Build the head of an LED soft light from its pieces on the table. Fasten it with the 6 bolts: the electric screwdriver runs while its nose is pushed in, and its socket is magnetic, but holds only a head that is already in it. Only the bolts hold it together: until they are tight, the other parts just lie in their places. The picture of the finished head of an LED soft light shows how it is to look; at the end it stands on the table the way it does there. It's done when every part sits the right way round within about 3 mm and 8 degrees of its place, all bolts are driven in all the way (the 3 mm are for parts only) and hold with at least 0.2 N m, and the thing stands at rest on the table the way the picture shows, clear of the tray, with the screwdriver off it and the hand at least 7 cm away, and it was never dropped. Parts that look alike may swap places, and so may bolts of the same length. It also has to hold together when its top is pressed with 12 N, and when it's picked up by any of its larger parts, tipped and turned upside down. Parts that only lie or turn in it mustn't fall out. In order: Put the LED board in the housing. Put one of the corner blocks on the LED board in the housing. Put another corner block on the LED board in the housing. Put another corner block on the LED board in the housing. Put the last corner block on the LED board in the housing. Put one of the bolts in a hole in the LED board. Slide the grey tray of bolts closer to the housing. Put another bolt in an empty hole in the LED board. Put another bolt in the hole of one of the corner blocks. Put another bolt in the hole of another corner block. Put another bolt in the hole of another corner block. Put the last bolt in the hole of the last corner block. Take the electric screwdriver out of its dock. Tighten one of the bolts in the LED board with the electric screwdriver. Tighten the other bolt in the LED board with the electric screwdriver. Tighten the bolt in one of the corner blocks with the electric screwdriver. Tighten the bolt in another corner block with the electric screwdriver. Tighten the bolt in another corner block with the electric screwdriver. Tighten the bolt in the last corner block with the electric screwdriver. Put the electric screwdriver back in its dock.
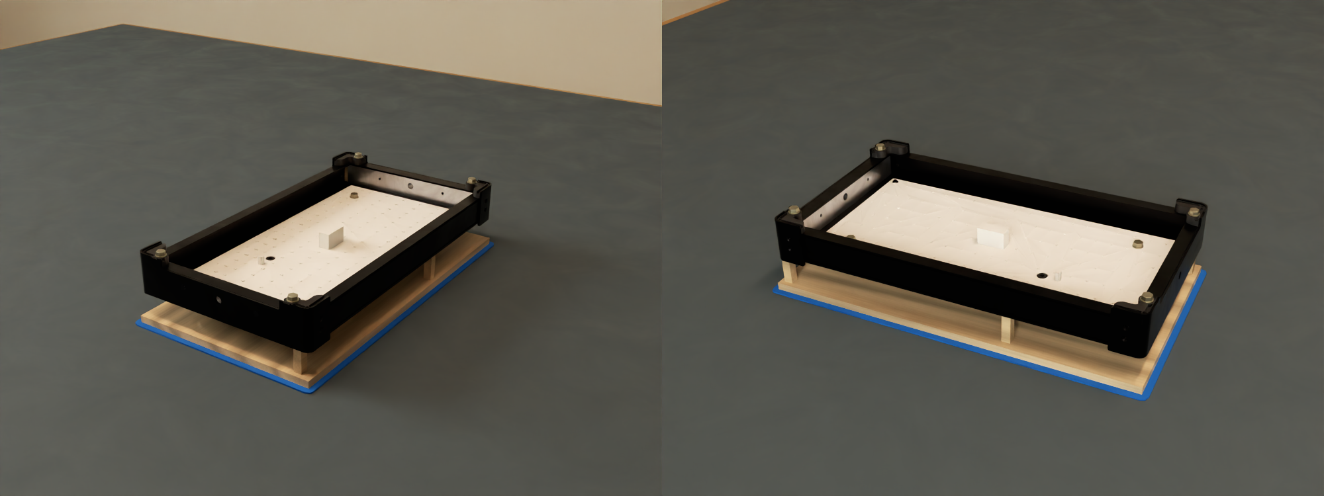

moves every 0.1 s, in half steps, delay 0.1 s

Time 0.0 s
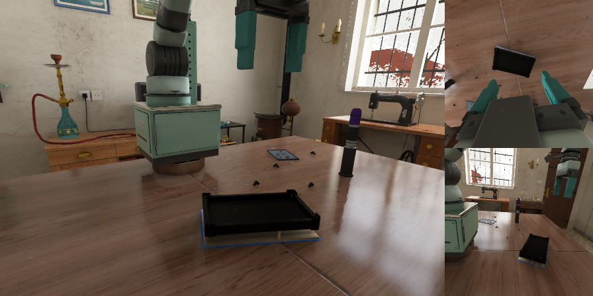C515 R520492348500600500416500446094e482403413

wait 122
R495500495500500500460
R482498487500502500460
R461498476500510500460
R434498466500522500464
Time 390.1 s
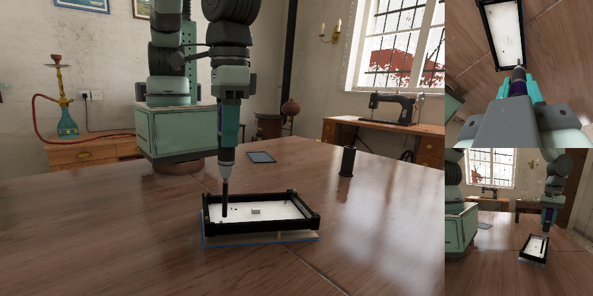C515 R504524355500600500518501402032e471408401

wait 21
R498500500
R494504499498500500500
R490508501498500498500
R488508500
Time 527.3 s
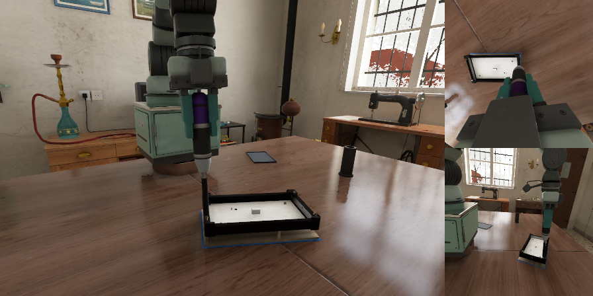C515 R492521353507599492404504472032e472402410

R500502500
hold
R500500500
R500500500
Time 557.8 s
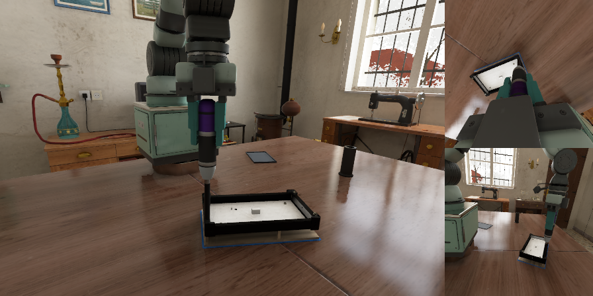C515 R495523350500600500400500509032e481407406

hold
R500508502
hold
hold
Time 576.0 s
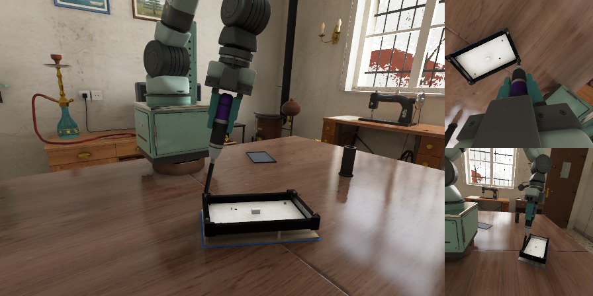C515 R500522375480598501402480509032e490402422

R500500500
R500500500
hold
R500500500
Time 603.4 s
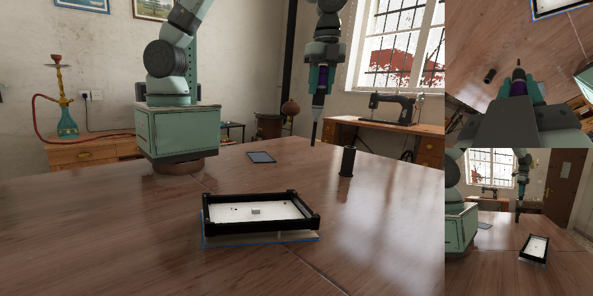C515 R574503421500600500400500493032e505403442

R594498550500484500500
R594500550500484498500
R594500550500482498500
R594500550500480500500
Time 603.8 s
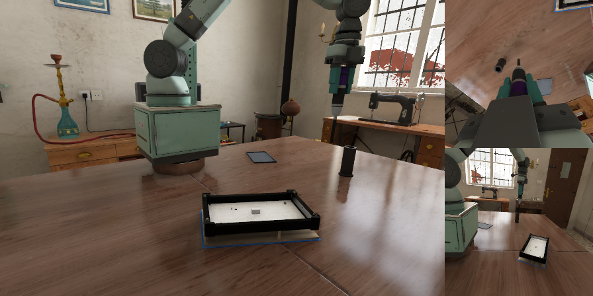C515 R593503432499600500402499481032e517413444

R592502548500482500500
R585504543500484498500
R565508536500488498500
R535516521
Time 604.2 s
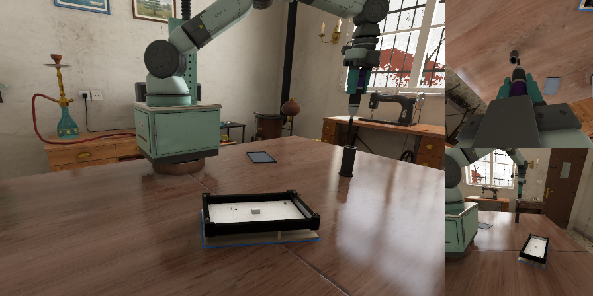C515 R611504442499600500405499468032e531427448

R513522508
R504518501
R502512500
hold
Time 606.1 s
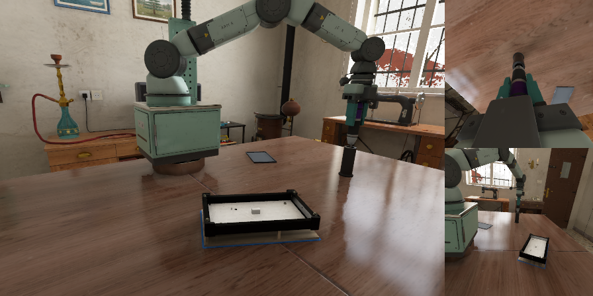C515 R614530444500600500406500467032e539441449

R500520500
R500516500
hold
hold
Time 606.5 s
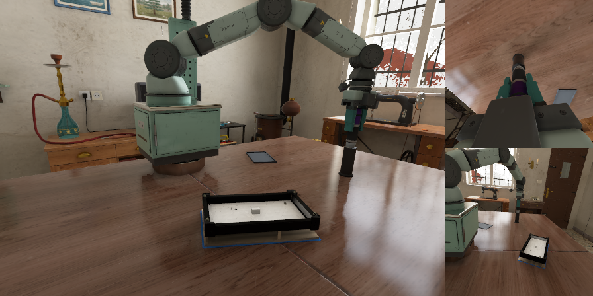C515 R614535444500600500406500467032e539443449

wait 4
R500504500500500500524
hold
hold
hold
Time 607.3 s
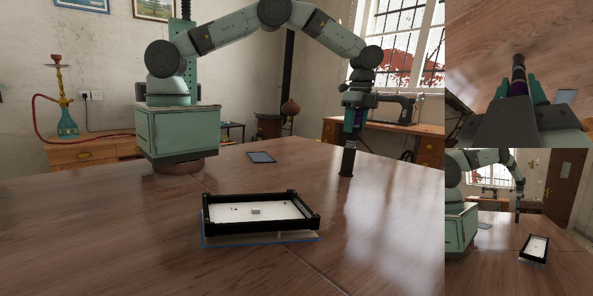C515 R614535444500600500406500467048e540444448

hold
hold
R500496500
R500490500
R500484500
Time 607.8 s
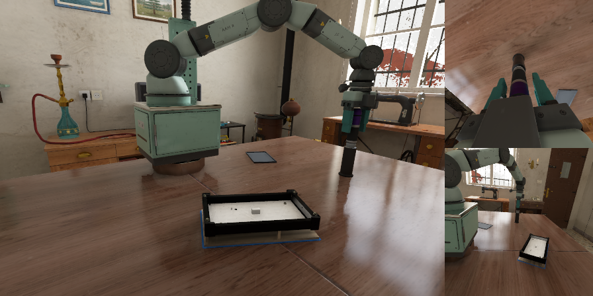C515 R614535444500600500406500467056e540444448

R500482500
R500476500
R500460498
R500444498
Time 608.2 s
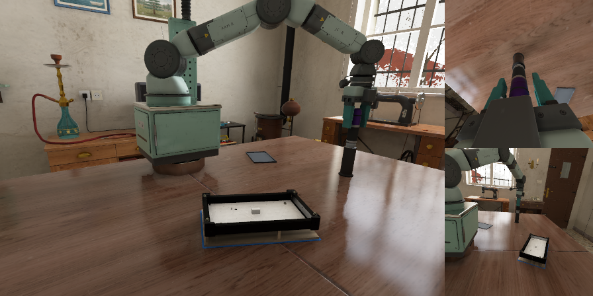C515 R614530444500600500406500467056e539442449

R500438500
R500436500
R500436500
R500446500
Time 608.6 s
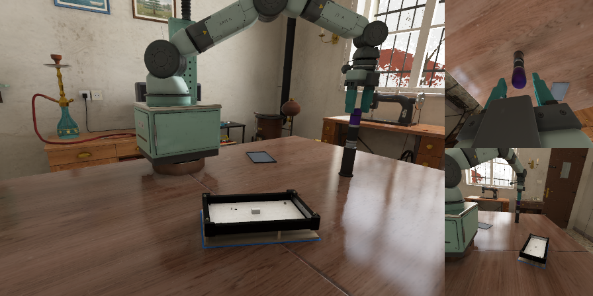C515 R614517444500600500406500467056e536437449

R500470502
hold
R500500500
hold
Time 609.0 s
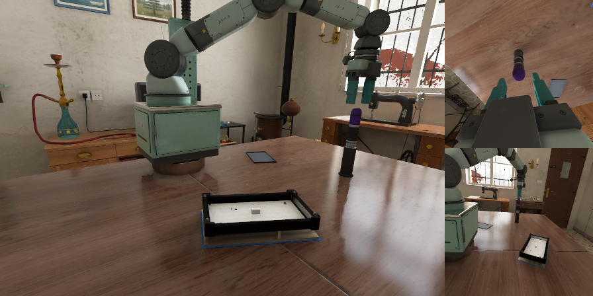C515 R614511444500600500406500467056e535434449

hold
hold
hold
hold
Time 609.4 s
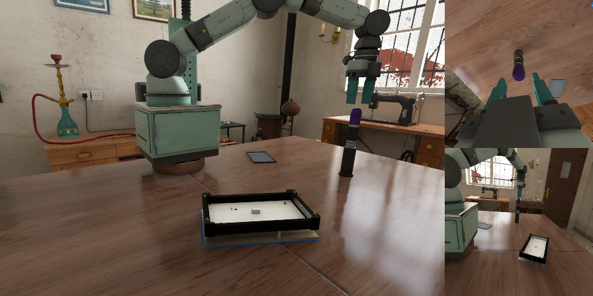C515 R614511444500600500406500467056e535434449

hold
hold
hold
hold
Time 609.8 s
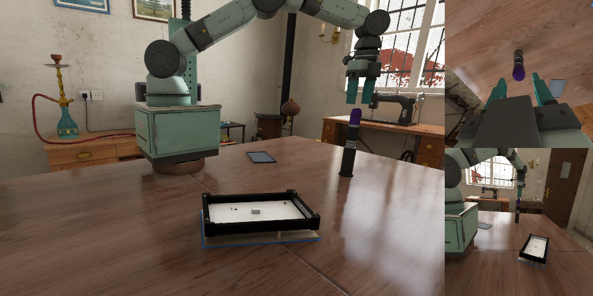C515 R614511444500600500406500467056e535434449

done
